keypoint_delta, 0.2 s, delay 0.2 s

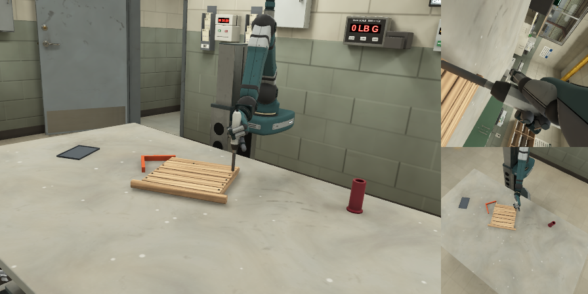R 26 346 1233, -76 34 -55, 55 -10 -83, 0, tips 65 96 79, 21 32 68, 4 34 59. Base. Camera 501, 2 29 96, 100 -6 0

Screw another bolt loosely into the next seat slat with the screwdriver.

R500498500500500500500500500t499500501i501502495m501505496
